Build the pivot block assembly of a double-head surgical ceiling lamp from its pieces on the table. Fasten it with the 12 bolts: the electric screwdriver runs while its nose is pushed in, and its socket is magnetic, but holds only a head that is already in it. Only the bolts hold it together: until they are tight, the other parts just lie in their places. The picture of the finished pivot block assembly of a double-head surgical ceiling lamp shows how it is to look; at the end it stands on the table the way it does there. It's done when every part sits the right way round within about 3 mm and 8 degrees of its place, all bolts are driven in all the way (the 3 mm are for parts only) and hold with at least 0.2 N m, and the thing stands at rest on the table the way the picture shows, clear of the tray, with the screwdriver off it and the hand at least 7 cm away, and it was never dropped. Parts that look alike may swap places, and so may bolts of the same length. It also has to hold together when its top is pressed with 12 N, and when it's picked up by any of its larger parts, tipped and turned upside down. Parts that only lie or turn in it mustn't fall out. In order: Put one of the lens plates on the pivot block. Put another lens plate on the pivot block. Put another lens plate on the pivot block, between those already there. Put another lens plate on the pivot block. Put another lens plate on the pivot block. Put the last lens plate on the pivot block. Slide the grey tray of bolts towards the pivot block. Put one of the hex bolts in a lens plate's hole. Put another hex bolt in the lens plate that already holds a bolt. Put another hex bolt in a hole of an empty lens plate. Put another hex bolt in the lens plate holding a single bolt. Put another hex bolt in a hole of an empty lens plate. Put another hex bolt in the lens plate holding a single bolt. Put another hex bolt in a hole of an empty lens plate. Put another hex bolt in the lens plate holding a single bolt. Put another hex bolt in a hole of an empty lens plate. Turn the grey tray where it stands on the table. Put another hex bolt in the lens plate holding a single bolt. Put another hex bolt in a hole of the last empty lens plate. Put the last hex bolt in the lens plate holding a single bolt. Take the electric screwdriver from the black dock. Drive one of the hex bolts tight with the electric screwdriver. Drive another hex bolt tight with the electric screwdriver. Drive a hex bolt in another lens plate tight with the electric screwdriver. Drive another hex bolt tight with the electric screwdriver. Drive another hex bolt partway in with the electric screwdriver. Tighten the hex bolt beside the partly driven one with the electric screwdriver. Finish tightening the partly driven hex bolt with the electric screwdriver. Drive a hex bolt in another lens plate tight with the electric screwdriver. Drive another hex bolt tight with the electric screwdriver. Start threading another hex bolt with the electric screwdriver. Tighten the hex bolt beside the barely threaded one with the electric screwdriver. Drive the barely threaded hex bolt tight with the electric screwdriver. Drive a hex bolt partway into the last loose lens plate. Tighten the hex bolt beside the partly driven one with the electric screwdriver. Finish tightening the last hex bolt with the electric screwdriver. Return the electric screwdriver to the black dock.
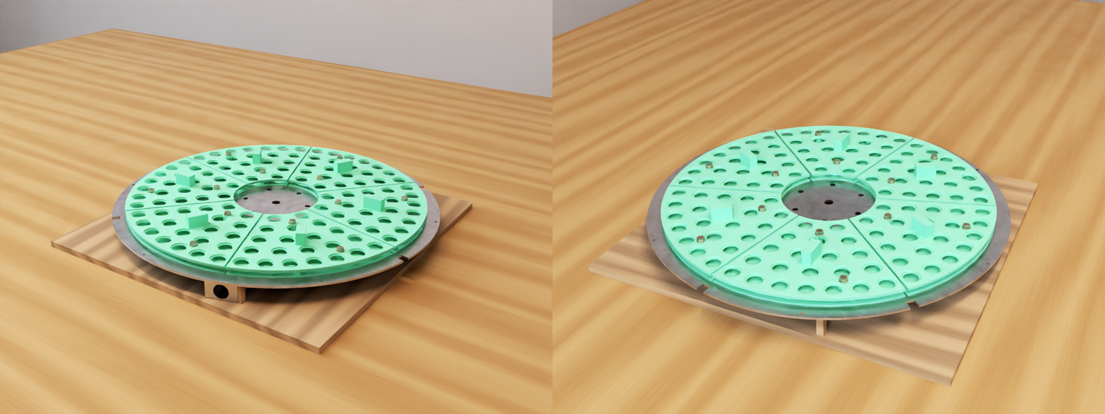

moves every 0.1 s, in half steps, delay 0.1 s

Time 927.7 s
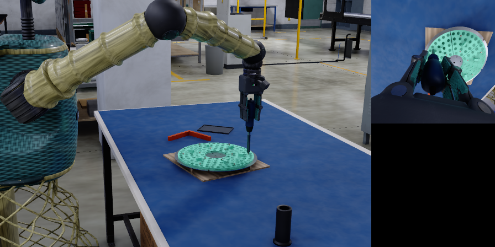C516 R559615682499600501404499472034e485523593

hold
R499494502
R497494501
hold
hold
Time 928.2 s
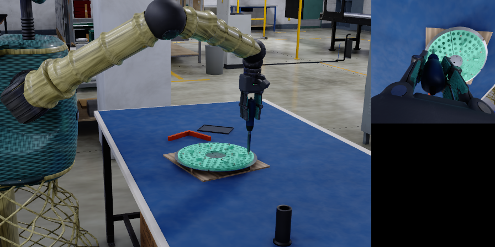C516 R559614683499600501404500472034e485522593

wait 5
R499496502
R499492502
R500490500
R499488502
R497484505
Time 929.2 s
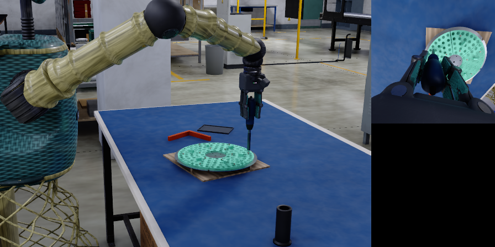C516 R559613683499600501404500472034e484522594

R496484507
R496488507
R496492507
R498496508
R498502508e504506500
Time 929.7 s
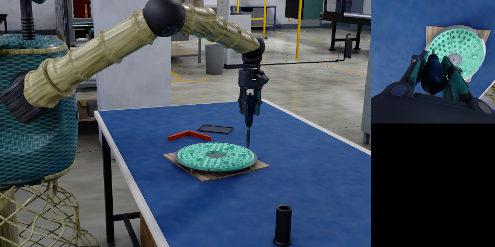C516 R558610684499600501404499472034e484520595

R497506505
R499508502
R499508502
R499506502
hold
